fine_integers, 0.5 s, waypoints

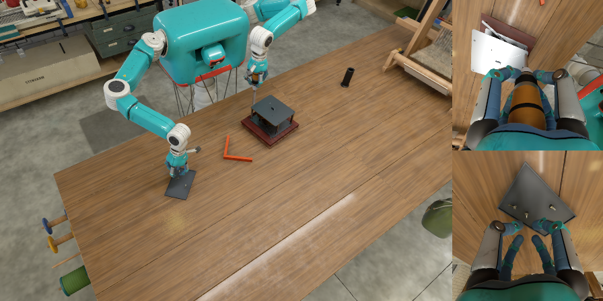R 517 -422 826, -2 -18 -98, 63 -77 13, 24, tips 0 -18 123, 19 0 123, 0 19 123, -19 0 123. L 408 42 1024, -4 0 -100, -23 -97 1, 28, tips 0 20 122, 22 0 122, 0 -21 122, -19 0 121. Base. Camera 1206 -613 1845, -52 33 -79, 53 85 0
51671,-42160,82580,28052,9931,-1176,2375,0,-1836,12306,1901,0,12307,0,1879,12301,-1865,0,12304,40793,4199,102380,31103,-3645,-589,2805,0,2002,12178,2200,0,12158,0,-2143,12174,-1908,0,12146,0,0,0

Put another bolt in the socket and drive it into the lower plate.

51659,-42192,82606,28119,9921,-1177,2392,0,-1844,12305,1921,0,12232,0,1922,12303,-1876,0,12301,40751,4278,101532,31024,-3633,-629,1382,200,208,11269,-1004,-400,10157,900,959,10066,-108,-600,11244,-29,1,-5
